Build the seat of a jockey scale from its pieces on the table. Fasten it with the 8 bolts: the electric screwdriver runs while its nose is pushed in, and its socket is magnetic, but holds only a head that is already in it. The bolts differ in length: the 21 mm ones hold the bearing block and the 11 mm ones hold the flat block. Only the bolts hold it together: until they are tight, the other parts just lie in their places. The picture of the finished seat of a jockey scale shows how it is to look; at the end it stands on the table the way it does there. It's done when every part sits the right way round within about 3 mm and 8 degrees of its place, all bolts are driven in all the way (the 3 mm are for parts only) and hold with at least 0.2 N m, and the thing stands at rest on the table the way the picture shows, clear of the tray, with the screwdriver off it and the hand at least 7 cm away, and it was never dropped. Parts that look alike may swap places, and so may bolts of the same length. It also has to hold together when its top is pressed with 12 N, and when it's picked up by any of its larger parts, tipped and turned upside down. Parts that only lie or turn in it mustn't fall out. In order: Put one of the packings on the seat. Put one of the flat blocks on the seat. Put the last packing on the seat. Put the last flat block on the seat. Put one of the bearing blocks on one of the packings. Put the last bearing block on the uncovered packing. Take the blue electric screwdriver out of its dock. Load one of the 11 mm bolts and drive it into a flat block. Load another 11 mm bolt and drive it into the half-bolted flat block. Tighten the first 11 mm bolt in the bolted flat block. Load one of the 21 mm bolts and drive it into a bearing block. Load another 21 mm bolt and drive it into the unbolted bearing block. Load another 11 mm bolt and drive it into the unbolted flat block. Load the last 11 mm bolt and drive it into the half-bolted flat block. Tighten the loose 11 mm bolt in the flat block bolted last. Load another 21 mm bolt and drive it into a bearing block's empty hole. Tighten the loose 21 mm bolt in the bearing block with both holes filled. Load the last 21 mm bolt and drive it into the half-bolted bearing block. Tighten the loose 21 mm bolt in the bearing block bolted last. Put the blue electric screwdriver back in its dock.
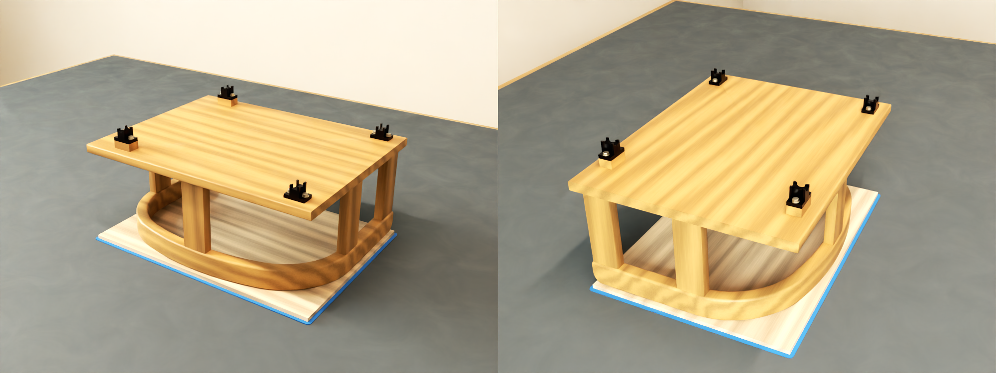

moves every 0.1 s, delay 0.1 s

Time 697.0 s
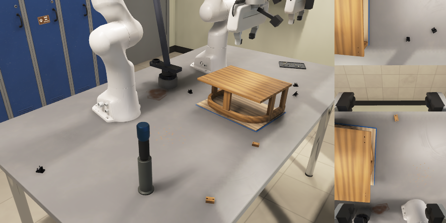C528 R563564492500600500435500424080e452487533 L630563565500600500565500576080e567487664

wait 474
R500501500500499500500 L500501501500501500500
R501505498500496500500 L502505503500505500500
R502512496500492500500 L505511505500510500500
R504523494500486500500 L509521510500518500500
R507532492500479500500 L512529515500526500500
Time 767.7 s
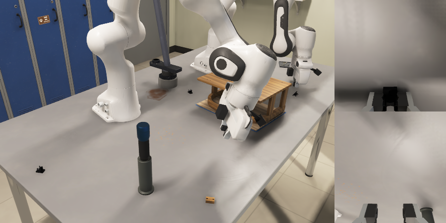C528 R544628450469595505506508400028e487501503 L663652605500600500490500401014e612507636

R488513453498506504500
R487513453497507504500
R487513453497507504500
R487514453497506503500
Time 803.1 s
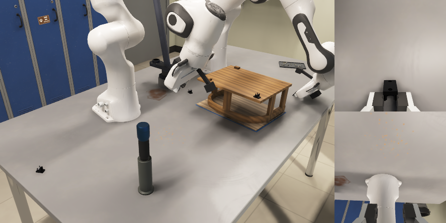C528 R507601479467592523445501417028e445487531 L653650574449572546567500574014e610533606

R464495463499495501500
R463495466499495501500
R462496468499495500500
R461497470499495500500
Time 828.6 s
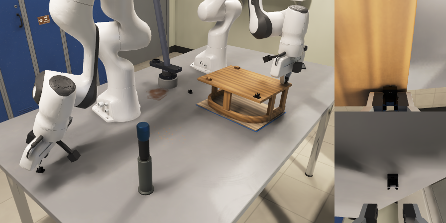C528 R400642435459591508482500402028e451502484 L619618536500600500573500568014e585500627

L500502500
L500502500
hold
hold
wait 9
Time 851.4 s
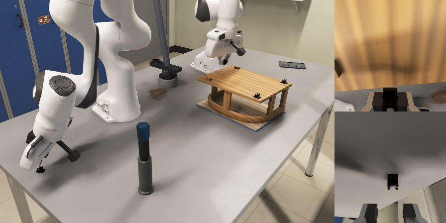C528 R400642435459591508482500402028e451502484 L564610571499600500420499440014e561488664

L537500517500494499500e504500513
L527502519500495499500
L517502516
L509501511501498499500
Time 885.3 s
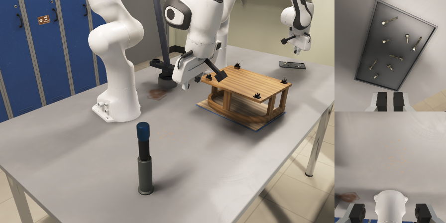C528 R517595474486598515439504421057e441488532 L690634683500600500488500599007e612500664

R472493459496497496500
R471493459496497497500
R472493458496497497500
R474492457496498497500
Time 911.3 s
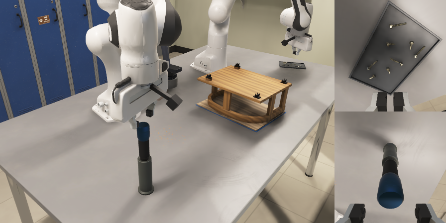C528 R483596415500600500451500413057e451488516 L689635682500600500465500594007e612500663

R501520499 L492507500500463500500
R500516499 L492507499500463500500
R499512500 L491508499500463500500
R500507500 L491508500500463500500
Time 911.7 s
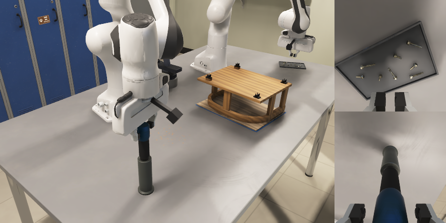C528 R483604414500600500450500413057e456490511 L685639682500600500421500561010e613501660

R500504500 L492508500500463500500
L492507500500463500500e503503495
R500500500500500500460 L491507499500464500500
R500500500500500500460 L492506499500466500500
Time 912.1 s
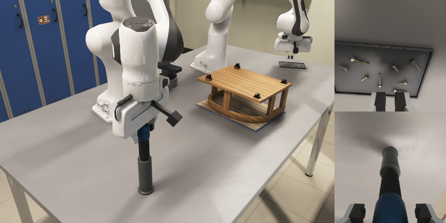C528 R483605414500600500451500413057e457490510 L681642682500600500400500510010e614502657

R500500500500500500460 L493506500500470500500
R500500500500500500460 L495504500500479500500
R500500500500500500465 L497503500500488501500
hold
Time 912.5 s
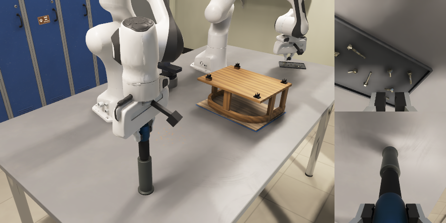C528 R483605414500600500451500413034e457490510 L679644682500600500404500471010e615503654

L500501500500499500500
hold
hold
hold
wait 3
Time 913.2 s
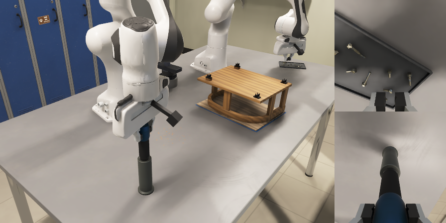C528 R483605414500600500451500413034e457490510 L679644682500600500405500469010e615504653

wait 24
R500499500
R500498500 L500503500
R500494500 L501507500500501500500
R500488500 L501511500500502500500
R500480500 L501512500
R500474500 L500511500500501500500
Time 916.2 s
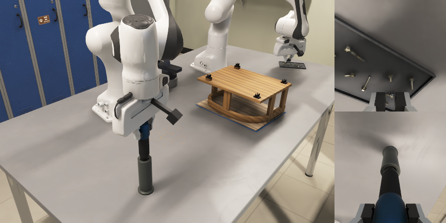C528 R483603414500600500450500413034e455489511 L679647682500600500404500470010e618505653

R500469500 L500509500
R500466500 L500506501
R500464500 L500504500
R500464500 L500503500
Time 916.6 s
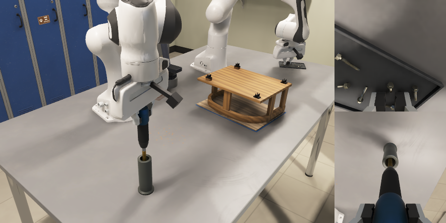C528 R483591415500600500450500413034e449488517 L679651682500600500404500471010e621508653

R500465500 L500503500
R500468499 L500502500
R501473499
R501481500
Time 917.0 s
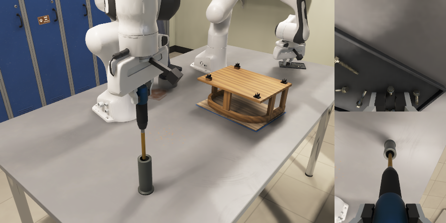C528 R483577415500600499450500413034e444488522 L679652682500600500404500471010e622509653

R501488500e494500501
R500495500
hold
hold
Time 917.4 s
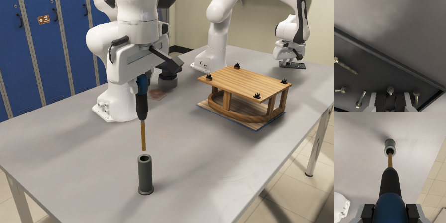C528 R483571415500600500450500413034e442488523 L679652682500600500404500471010e622509653

hold
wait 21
R501499502
R505499505
R511498511
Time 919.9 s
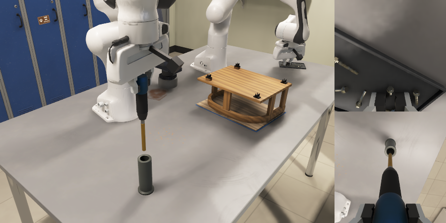C528 R483572415500600500450500413034e442488523 L679652682500600500404500471010e622509653

R519497519
R526496527
R532496533
R535496535
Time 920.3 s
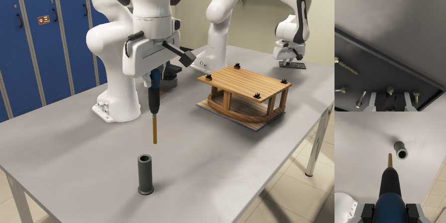C528 R492571424500600499450499413034e440488527 L679652682500600500404500471010e622509653

R535496536
R535495536
R535495536
R535496537
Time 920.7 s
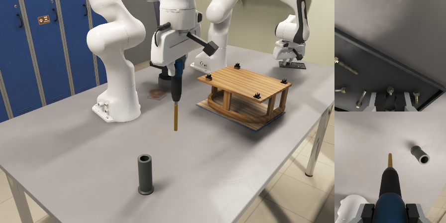C528 R507569439500600499450499413034e437489532 L679652682500600500404500471010e622509653

R535496537
R536495537
R536495536
R536495536
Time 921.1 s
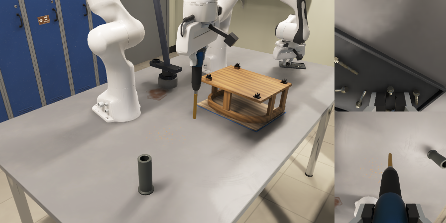C528 R522568454500600499450499413034e436489534 L679652682500600500404500471010e622509653

R536496536
R535496536
R535496535
R535495536
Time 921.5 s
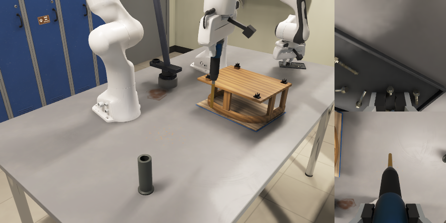C528 R537566470500600499450499413034e439488535 L679652682500600500404500471010e622509653

R535495536
R535495536
R534496537
R534496537
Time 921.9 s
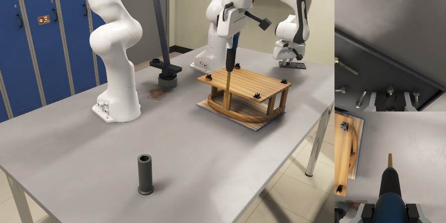C528 R552564485500600499450499413034e444488534 L679652682500600500404500471010e622509653

R535496536
R535496536
R536495537
R536495537
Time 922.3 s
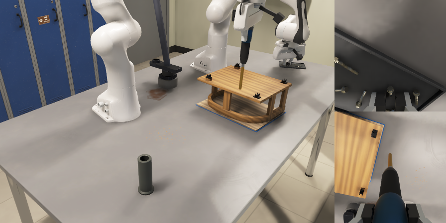C528 R567563500500600499450499413034e452487532 L679652682500600500404500471010e622508653

R536496536
R535496536
R535496536
R535496537
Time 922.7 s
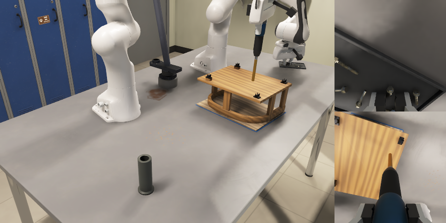C528 R582561515500600499450499413034e463488530 L679652682500600500404500471010e622508653

R535497536
R534496537
R534495536
R535495536
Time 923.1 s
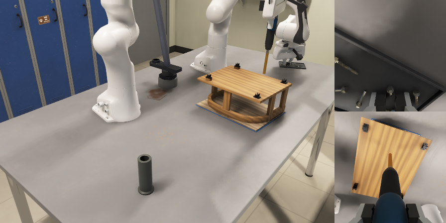C528 R597560531500600499450499413034e476491529 L679652682500600500404500471010e622508653

R536496536
R534496535
R530497531
R524498525
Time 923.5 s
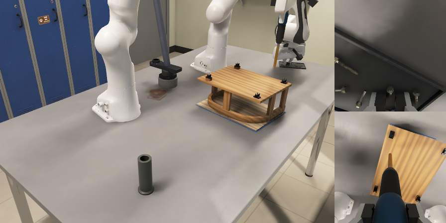C528 R611558545500600499450499413034e491497529 L679652682500600500404500471010e622508653

R516498518
R509498509
R504499503
hold
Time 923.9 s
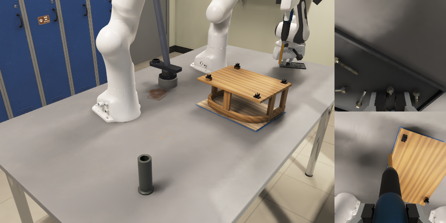C528 R617558552500600499450500413034e499502530 L679652682500600500404500471010e622508653

R500498500
hold
R500499500
hold
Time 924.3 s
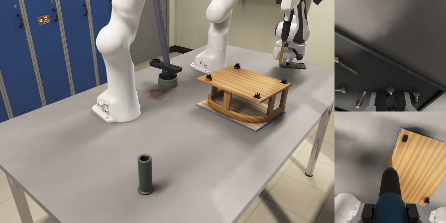C528 R618558552501600500450500413034e499503530 L679652682500600500404500471010e622509653

hold
L500499500
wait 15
L500500500500500500490
hold
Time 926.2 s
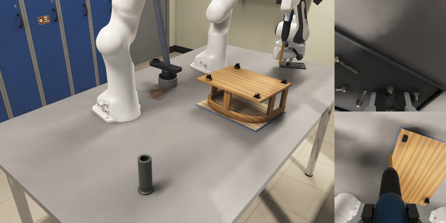C528 R618558552501600500450500413034e499503530 L679651682500600500404500471010e621508653

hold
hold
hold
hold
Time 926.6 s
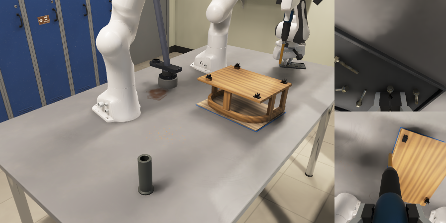C528 R618558552501600500450500413034e499503530 L679651682500600500404500471002e621508653

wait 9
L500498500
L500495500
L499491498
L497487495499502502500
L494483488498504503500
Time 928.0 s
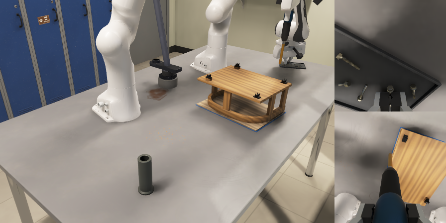C528 R618558552501600500450500413034e499503530 L679649682500600500404500471002e620507653

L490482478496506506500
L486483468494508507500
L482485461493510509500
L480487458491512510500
